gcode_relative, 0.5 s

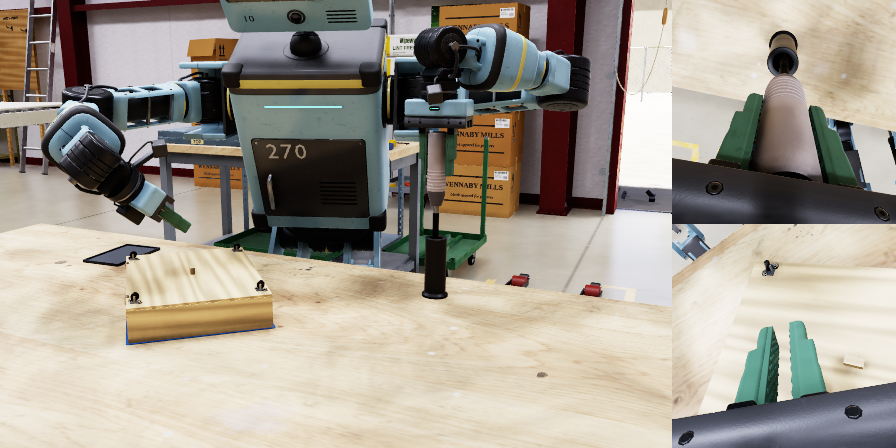R 506 -165 899, -65 42 -63, 62 77 -13, 11. L 436 292 995, 1 0 -100, -32 -95 0, 33. Base. Camera 1642 281 1168, -96 -14 -22, -14 99 -1

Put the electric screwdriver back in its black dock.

T2 G91 G1 X0.8 Y0.1 Z-53.1 A0.0 B0.0 C0.0 S0.6
